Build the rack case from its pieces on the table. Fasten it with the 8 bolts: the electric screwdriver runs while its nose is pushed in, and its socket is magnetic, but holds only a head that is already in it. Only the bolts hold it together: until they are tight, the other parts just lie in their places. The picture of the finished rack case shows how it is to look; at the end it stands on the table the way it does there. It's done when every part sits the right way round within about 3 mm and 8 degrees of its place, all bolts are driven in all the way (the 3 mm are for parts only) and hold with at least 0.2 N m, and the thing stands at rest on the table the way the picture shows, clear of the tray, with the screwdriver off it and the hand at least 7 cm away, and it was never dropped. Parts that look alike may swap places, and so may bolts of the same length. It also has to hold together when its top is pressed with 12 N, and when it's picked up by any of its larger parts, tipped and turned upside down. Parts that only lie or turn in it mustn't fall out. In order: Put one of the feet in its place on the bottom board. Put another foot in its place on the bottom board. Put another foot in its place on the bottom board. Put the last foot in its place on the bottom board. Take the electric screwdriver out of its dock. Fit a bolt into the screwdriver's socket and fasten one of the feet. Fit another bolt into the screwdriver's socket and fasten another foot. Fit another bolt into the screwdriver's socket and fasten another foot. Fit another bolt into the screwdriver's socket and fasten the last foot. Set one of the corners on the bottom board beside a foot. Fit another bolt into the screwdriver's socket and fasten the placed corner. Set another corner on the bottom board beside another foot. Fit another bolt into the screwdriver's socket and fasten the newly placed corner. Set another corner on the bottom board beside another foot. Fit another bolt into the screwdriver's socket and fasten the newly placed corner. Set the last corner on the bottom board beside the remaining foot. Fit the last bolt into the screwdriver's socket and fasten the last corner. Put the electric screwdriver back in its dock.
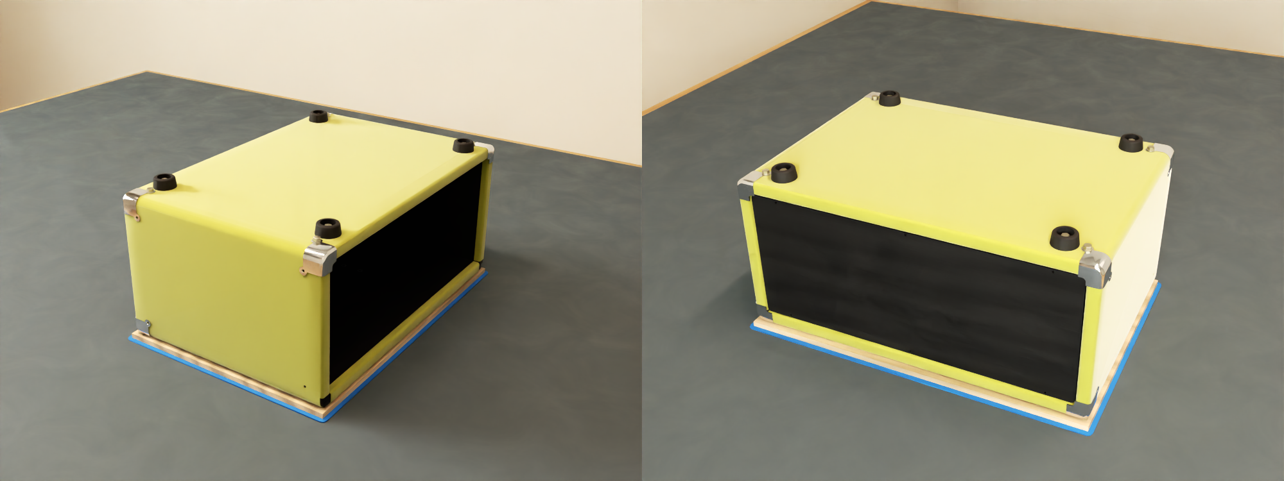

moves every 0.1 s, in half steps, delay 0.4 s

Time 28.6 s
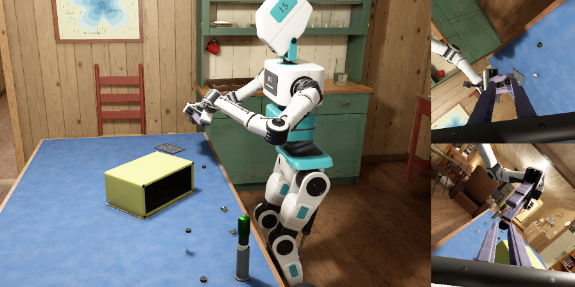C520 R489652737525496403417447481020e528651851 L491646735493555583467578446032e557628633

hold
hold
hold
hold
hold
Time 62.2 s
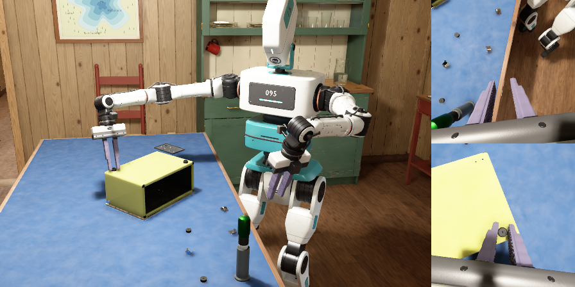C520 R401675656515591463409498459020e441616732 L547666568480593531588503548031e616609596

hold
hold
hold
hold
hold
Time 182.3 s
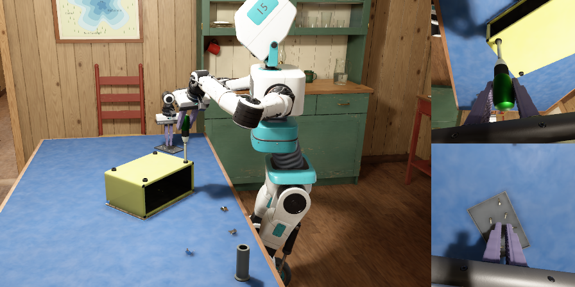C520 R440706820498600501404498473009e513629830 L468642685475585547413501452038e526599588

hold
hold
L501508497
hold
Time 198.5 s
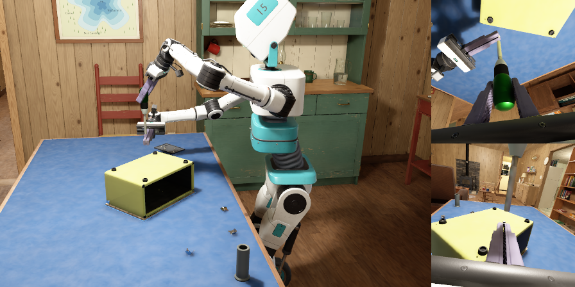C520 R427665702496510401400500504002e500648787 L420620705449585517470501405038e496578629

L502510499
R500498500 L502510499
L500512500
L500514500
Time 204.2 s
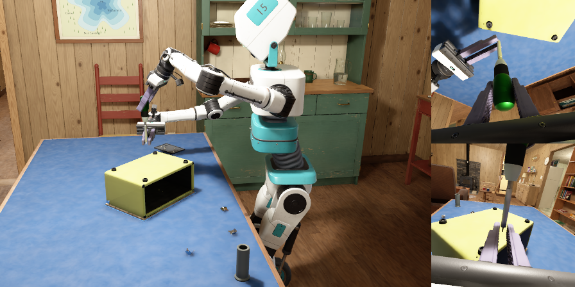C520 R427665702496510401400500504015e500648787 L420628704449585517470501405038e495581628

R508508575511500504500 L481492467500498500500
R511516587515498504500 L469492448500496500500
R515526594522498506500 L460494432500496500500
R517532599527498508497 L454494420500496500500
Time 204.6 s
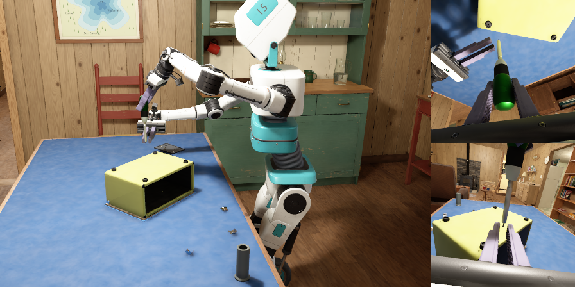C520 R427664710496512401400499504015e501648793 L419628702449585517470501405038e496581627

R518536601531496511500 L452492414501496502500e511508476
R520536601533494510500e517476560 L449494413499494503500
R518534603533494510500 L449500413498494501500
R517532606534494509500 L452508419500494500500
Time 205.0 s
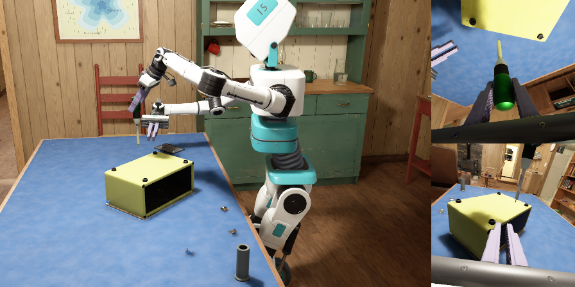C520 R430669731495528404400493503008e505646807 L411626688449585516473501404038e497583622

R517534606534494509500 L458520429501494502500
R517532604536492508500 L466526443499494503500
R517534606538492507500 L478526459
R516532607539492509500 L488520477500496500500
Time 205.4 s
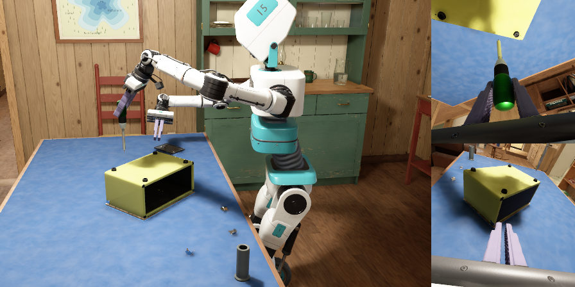C520 R434677754496551414401486497008e510641819 L400627669449585513477501403038e498586619

R518536608539490509500e516470532 L495512489
R518536608540488507500
R517538610542488506500
R517542610544488505500 L501500502
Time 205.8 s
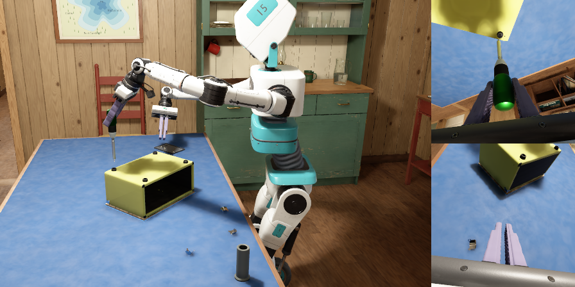C520 R437684777495572431403481486008e514636827 L394633659448584512480501402038e498590617

R516544607545488504500
R516546602547486504500
R515548589547484504500
R513548575545486502500
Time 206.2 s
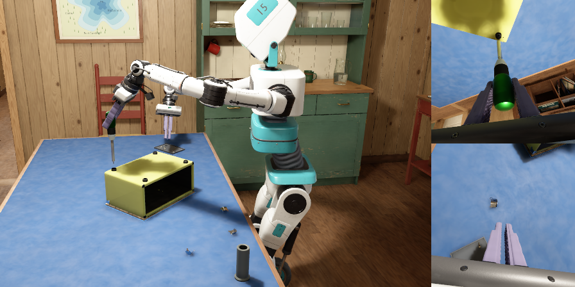C520 R441692802496590456406483472008e517631833 L394634659448584511480501402038e498590617

R510542552535490500500
R505530533524492500500
R503516516513496501500
hold
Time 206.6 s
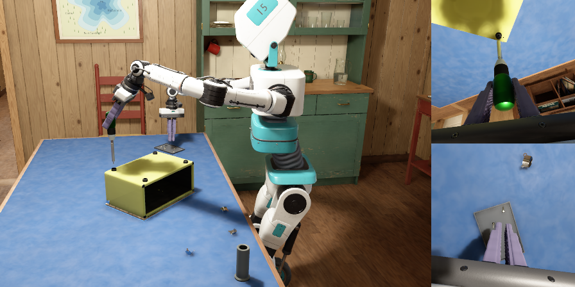C520 R444702821497599489410493457008e519630835 L394634659448584511480501402038e498590617

hold
hold
R500500500
hold
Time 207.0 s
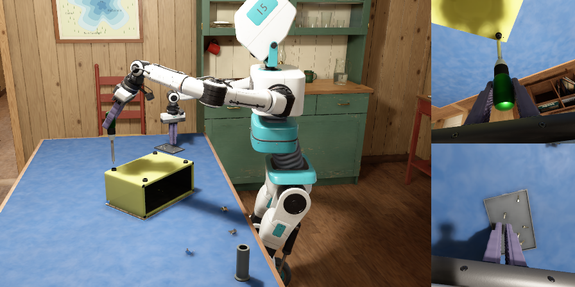C520 R445706826497600501412498453008e520631835 L394634659448584511480501402038e498590617

hold
hold
hold
hold
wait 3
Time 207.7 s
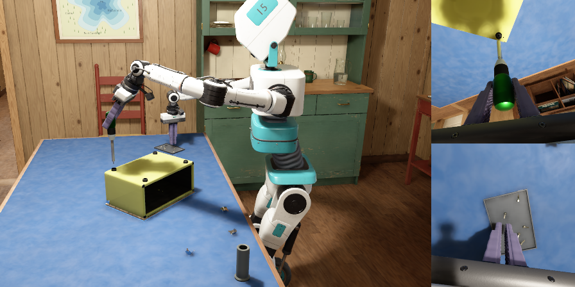C520 R445706826497600501411498454008e519631835 L394634659448584511480501402038e498590617

hold
hold
hold
hold
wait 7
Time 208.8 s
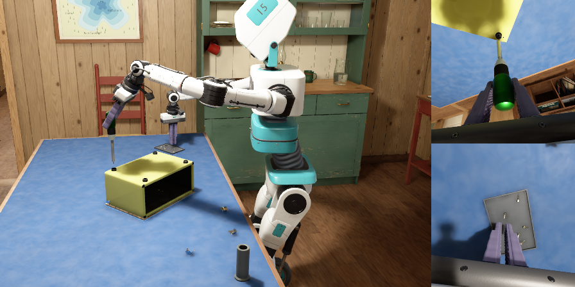C520 R445706826497600501411498454008e519631835 L394634659448584511480501402038e498590617

hold
hold
hold
hold
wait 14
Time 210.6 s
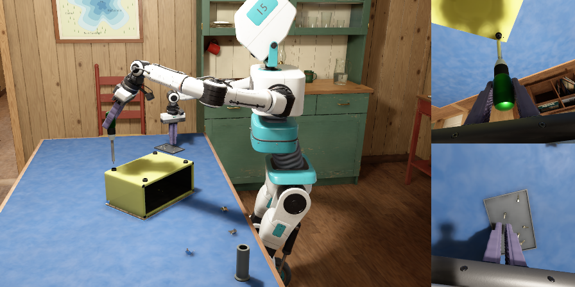C520 R445706826497600501411498454008e519631835 L394634659448584511480501402038e498590617

hold
hold
hold
hold
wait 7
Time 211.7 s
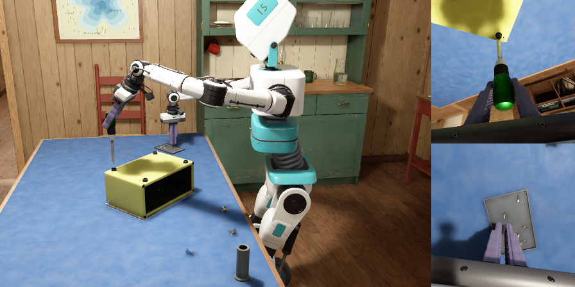C520 R445706826497600501411498454008e519631835 L394634659448584511480501402038e498590617

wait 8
L502502499
L502506499
L501514497
L501520497
L501520497
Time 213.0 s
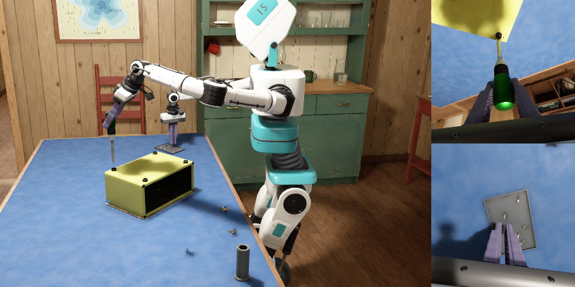C520 R445706826497600501411498454008e519631835 L394634659448584511480501402038e498590617

L502514499
L502508499
L502506499
L500504500
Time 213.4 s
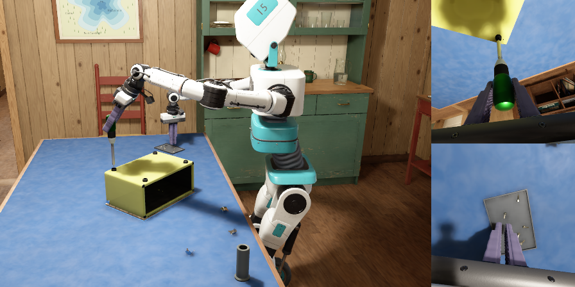C520 R445706826497600501411498454008e519631835 L394638658448584511480501402038e498592616

L501504502
L503502501
L502500499
hold
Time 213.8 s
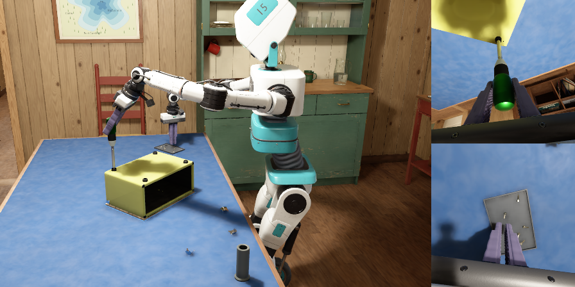C520 R445706826497600501411498454008e519631835 L394640658447584511480501402038e498593615

L500500500
hold
hold
hold
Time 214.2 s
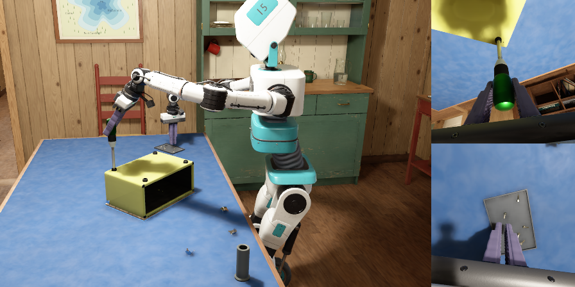C520 R445706826497600501411498454008e519631835 L394641658448584511480501402038e498593615

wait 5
L501496502
L499498503
L498502501
L500506500
hold
hold
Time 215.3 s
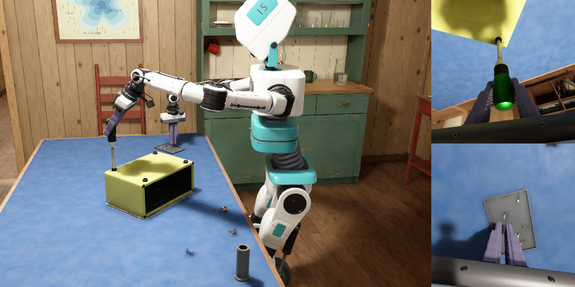C520 R445706826497600501411498454008e519631835 L394641658448584511480501402038e498593615

hold
hold
hold
hold
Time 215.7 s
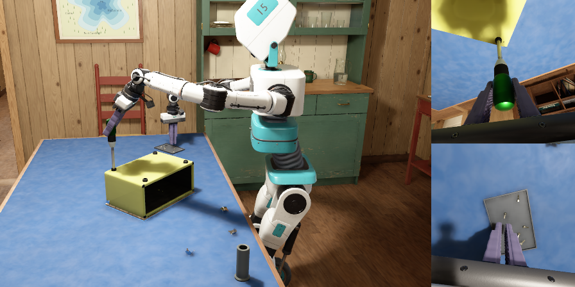C520 R445706826497600501411498454008e519631835 L394641659447584511480501402038e498593615

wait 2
L500500500
L502500499
L504498498
hold
L500498504
L497498503
L499498498
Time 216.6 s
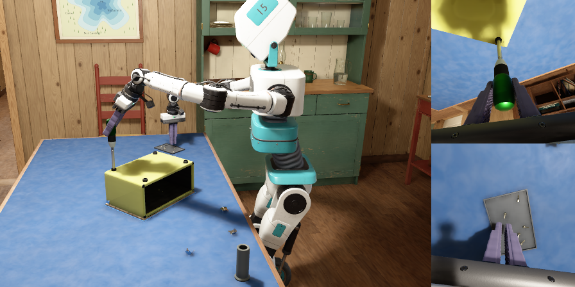C520 R445706826497600501411498454008e519631835 L394641658447584511480501402038e498593615

hold
L504498500
L503498503
L496498502e499492507
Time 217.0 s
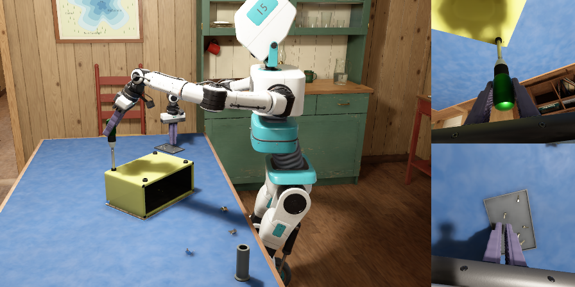C520 R445706826497600501411498454008e519631835 L393641659448584511480501402038e498593616

Re499492503 L496500500
L503500497
L506500499
L503500503
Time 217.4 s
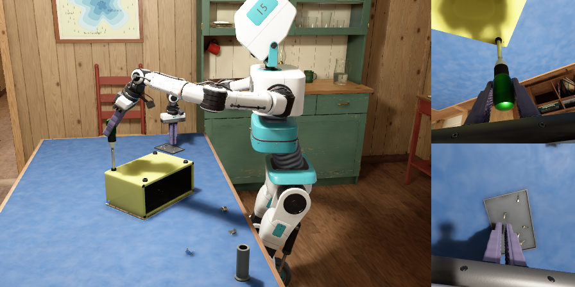C520 R445706826497600501411498454008e519632835 L394641658447584511480501402038e498593616

L500502504
L499504503
L500508500
L502514499
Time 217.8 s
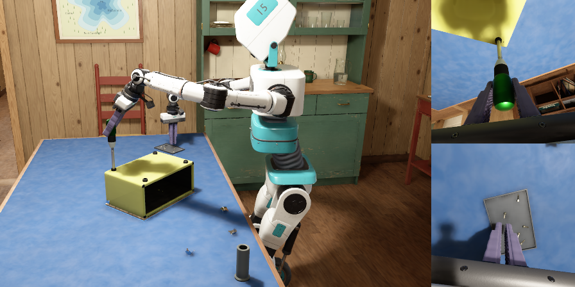C520 R445706826497600501411498454008e519630835 L394641658447584511480501402038e498592615

L502516499
hold
hold
hold
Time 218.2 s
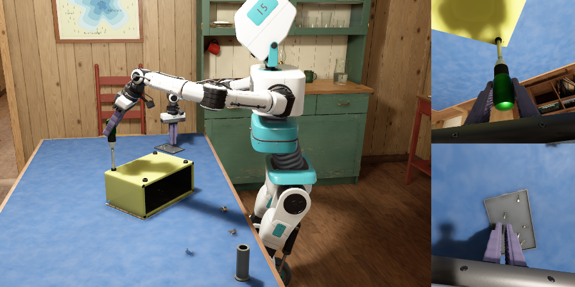C520 R445706826497600501411498454008e519630835 L394641659447584511480500402038e498593615

hold
hold
hold
hold
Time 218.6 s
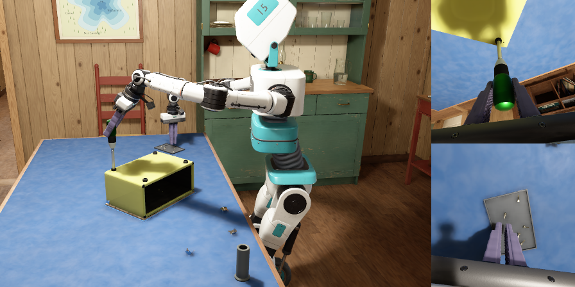C520 R445706826497600501411498454008e519630835 L394642659447584511480500402038e498593615

hold
hold
hold
hold
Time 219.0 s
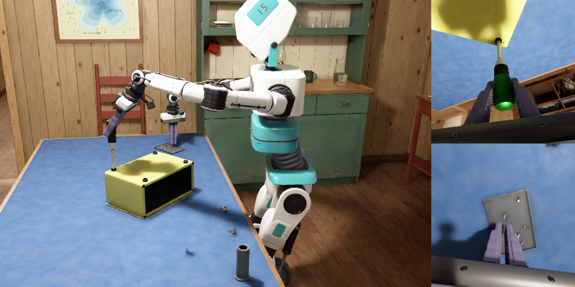C520 R445706826497600501411498454008e519630835 L394642659447584511480500402038e498593615

hold
hold
hold
hold
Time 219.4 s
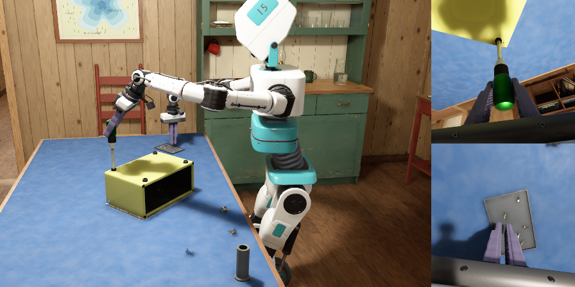C520 R445706826497600501411498454008e519630835 L394642659447584511480500402038e498593615

hold
hold
L502512499
hold
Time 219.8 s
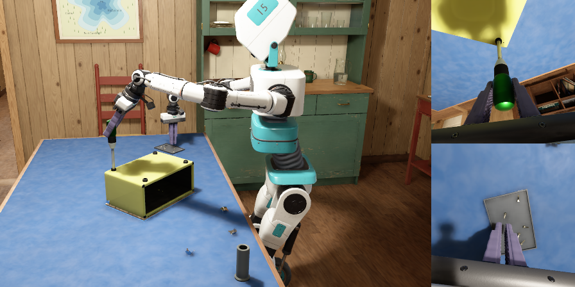C520 R445706826497600501411498454008e519630835 L394642659447584511480500402038e498593615

hold
hold
hold
hold
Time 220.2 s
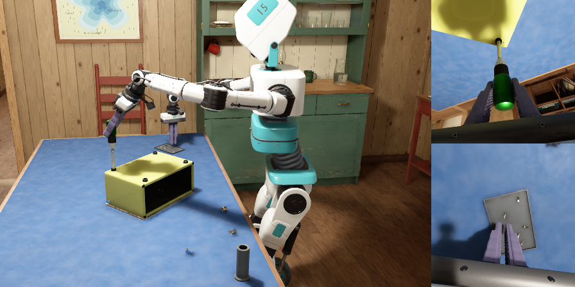C520 R445706826497600501411498454008e519630835 L394642659447584511480500402038e498593615

L499512498
hold
hold
L502510499
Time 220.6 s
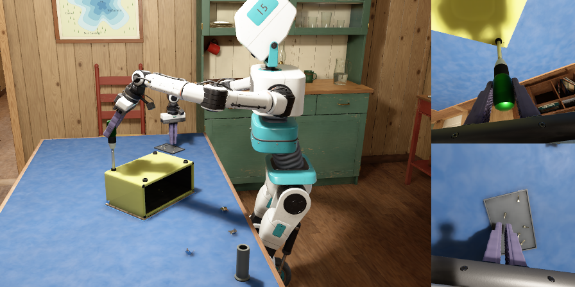C520 R445706826497600501411498454008e519630835 L394642659447584511480500402038e498593615

hold
L502512499
hold
hold
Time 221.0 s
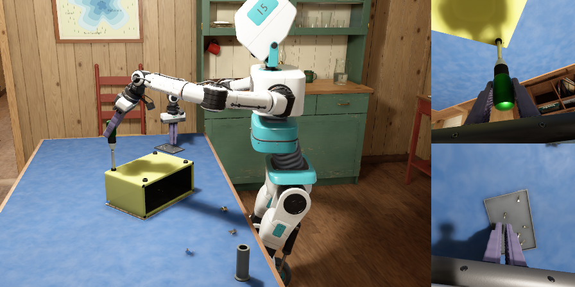C520 R445706826497600501411498454008e519630835 L394642658447584511480501402038e498593615

hold
L500512500
hold
L501512497
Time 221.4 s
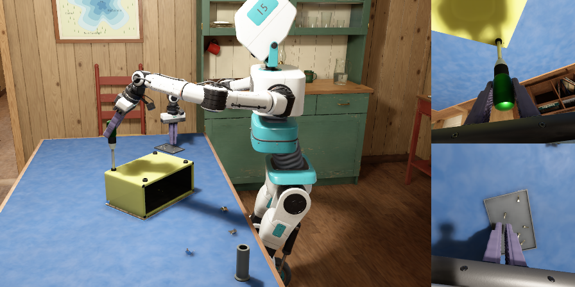C520 R445706826497600501411498454008e519630835 L394643658447584511480501402038e498593615

hold
hold
hold
hold
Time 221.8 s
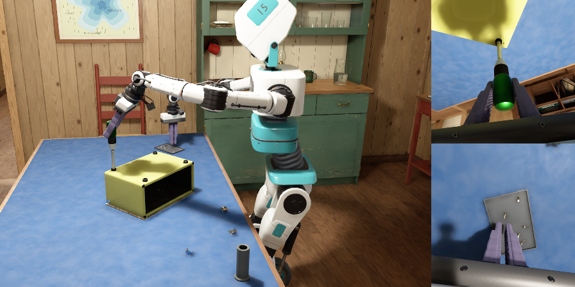C520 R445706826497600501411498454008e519630835 L394643658447584511481501402038e498593615

hold
hold
hold
hold
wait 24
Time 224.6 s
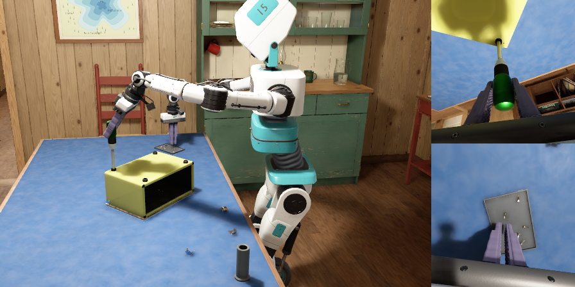C520 R445706826497600501411498454008e519630835 L394643658447584511480501402038e499593615

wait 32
R500502500
R501506497 L500508500
R502512495 L500504500
R505516491 L502496499
R504520489 L502488499
R503520492 L502472499
R504518494 L502454499
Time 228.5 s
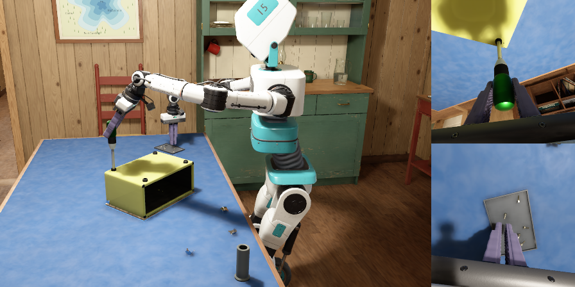C520 R445707825497600501411498454008e519631835 L394642658447584511480501402038e498593615

R504512498 L503452501
R500508500 L498460501
L500470500
R500502500 L500480500
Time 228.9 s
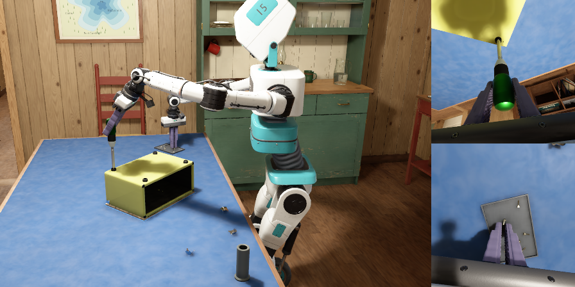C520 R446711823497600501411498454008e520633834 L394637658448584512480501402038e498591616

L500490500
hold
hold
R500502500500500500497
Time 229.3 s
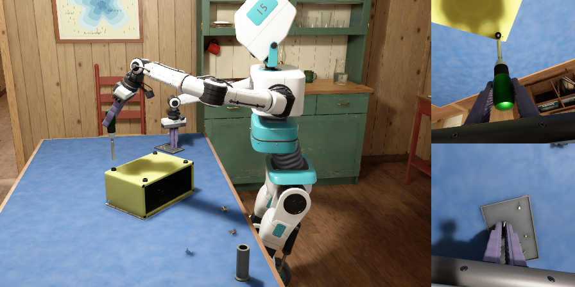C520 R446712823497600501411498454008e520633834 L394631658448584511480501402038e498589617

hold
hold
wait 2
R500502500500500500497
hold
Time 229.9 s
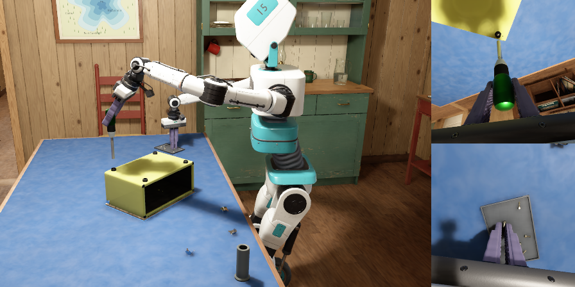C520 R446712823497600501411498454007e520633834 L394631658448584511480501402038e498589617

hold
R500502500500500500505
hold
hold
hold
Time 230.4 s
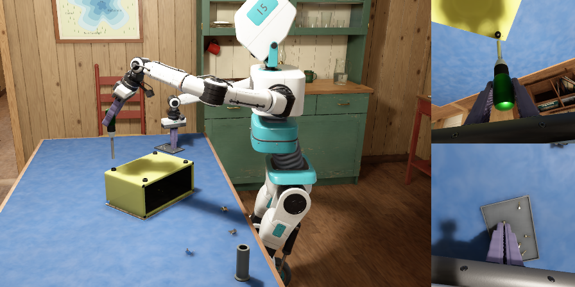C520 R446712823497600501411498454002e520633834 L394631658448584511480501402038e498589617

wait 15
R500500500 L504496500
R500492500 L512494503
R499482494498500501500 L527486508500502500500
R499468483494502501500 L544478511e521484473
R501460467487504501500 L560470513500504500500
R501454447480506500500 L573464517
R501452428475508498500 L578460519500504500500
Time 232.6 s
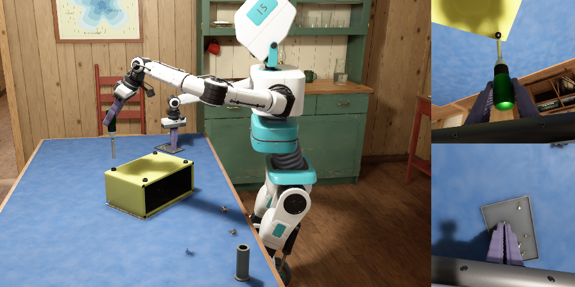C520 R446711823497600501411498454002e520632834 L396630659448584511480501402038e499588615

R499452411471508499500 L580458520499506498500
R499456402471508499500 L580462518501506497500e535482474
R498458399471510497500e490504491 L580472520502506499500
R497458397472510497500 L576484519500506500500
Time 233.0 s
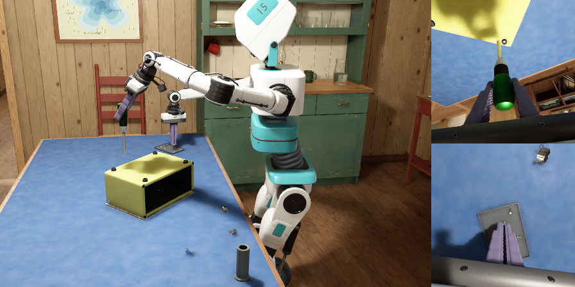C520 R446702814497599489410492457002e520630835 L409623662447584512478501402038e506585608

R497460397472508497500 L565496515499506498500
R498464400473506499500 L549510512501506497500
R498462400473506499500 L530514509
R498462399474508496500 L518512505
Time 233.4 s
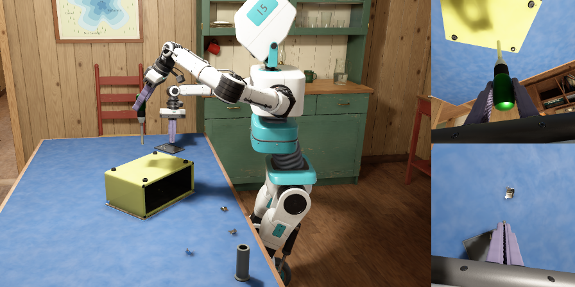C520 R446693793496595469407485466002e518631833 L427617667447584515474501404038e513582602

R498464399474508496500e482508479
R498464399474506496500
R498464400474506496500
R498468400474506496500
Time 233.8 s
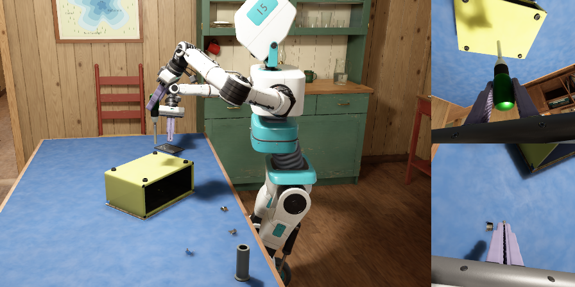C520 R445684771496587451405481475002e515634829 L436619669449584517471501404038e516583599

R498468400474506496500
R498466400474506496500
R498468400473506494500
R498470399473506494500
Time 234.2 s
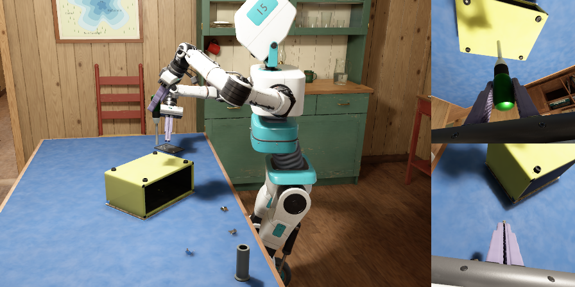C520 R445677748496576436403481483002e510637823 L437619669449584517471501404038e516583599

R498470399473506494500
R498472399475504493500e485518456
R498474399475504493500
R498474399473504494500 L502498499
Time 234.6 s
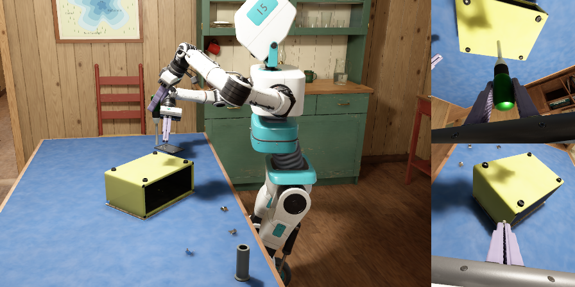C520 R445670726496563422402483491002e507642814 L437619669449584517471501404038e516583599

R498480400471506493500
R500484400471506493500
R499492398470504491500
R497498403470504491500
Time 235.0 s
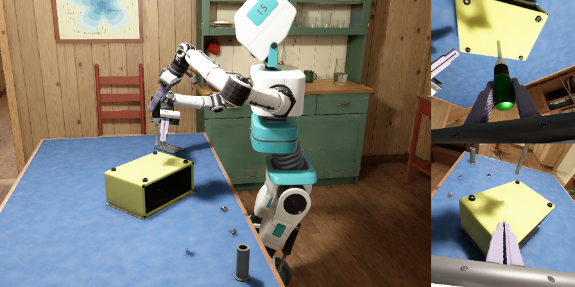C520 R444665703497547412401487497002e503647802 L437619669449584517471501404038e516583599

R497506418473504492500
R499510437478502494500
R501510456483502496500
R500508474490502498500
